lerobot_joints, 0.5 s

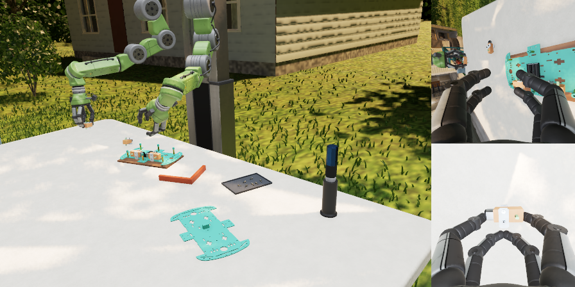R joints 11 -25 83 28 39 -102 -14, 485 -245 94, 6 12 -99, 83 54 12, 57, tips 18 -35 147, 18 38 146, -18 5 145, -18 -5 145. L joints 31 -25 68 46 102 -145 -48, 404 203 147, 1 -74 -67, -10 66 -74, 43, tips 18 30 146, 18 -30 147, -18 -29 147, -18 29 147. Torso joints 780. Base. Camera 1157 1428 550, -64 -70 -33, -72 69 -5
{"right_j1.pos": 11.3, "right_j2.pos": -24.6, "right_j3.pos": 83.2, "right_j4.pos": 28.2, "right_j5.pos": 39.1, "right_j6.pos": -101.9, "right_j7.pos": -13.8, "right_grip.pos": 45, "right_thumb_x.pos": 18.4, "right_thumb_y.pos": -34.8, "right_thumb_z.pos": 146.5, "right_index_x.pos": 18.4, "right_index_y.pos": 37.9, "right_index_z.pos": 146.2, "right_middle_x.pos": -18.4, "right_middle_y.pos": 5.4, "right_middle_z.pos": 145.4, "right_ring_x.pos": -18.4, "right_ring_y.pos": -4.9, "right_ring_z.pos": 145.5, "left_j1.pos": 30.9, "left_j2.pos": -25.1, "left_j3.pos": 68.0, "left_j4.pos": 46.5, "left_j5.pos": 102.0, "left_j6.pos": -145.2, "left_j7.pos": -48.3, "left_grip.pos": 34, "left_thumb_x.pos": 18.2, "left_thumb_y.pos": 29.6, "left_thumb_z.pos": 146.3, "left_index_x.pos": 18.4, "left_index_y.pos": -29.7, "left_index_z.pos": 146.8, "left_middle_x.pos": -18.4, "left_middle_y.pos": -29.5, "left_middle_z.pos": 146.7, "left_ring_x.pos": -18.4, "left_ring_y.pos": 29.0, "left_ring_z.pos": 146.5, "t1.pos": 780.4, "forward.pos": 0.0, "left.pos": 0.0, "turn_left.pos": 0.0}

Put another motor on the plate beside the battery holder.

{"right_j1.pos": -3.8, "right_j2.pos": -40.6, "right_j3.pos": 93.3, "right_j4.pos": 40.0, "right_j5.pos": 43.3, "right_j6.pos": -106.3, "right_j7.pos": 24.5, "right_grip.pos": 33, "right_thumb_x.pos": 18.4, "right_thumb_y.pos": -17.9, "right_thumb_z.pos": 143.2, "right_index_x.pos": 18.4, "right_index_y.pos": 12.3, "right_index_z.pos": 140.3, "right_middle_x.pos": -18.4, "right_middle_y.pos": -15.3, "right_middle_z.pos": 134.4, "right_ring_x.pos": -18.4, "right_ring_y.pos": 15.7, "right_ring_z.pos": 134.4, "left_j1.pos": 21.0, "left_j2.pos": -19.2, "left_j3.pos": 59.4, "left_j4.pos": 36.7, "left_j5.pos": 117.5, "left_j6.pos": -132.6, "left_j7.pos": -67.2, "left_grip.pos": 35, "left_thumb_x.pos": 18.2, "left_thumb_y.pos": 29.8, "left_thumb_z.pos": 146.3, "left_index_x.pos": 18.4, "left_index_y.pos": -29.3, "left_index_z.pos": 146.8, "left_middle_x.pos": -18.4, "left_middle_y.pos": -29.3, "left_middle_z.pos": 146.7, "left_ring_x.pos": -18.4, "left_ring_y.pos": 29.4, "left_ring_z.pos": 146.5, "t1.pos": 765.3, "forward.pos": -0.1, "left.pos": 0.2, "turn_left.pos": 0.0}
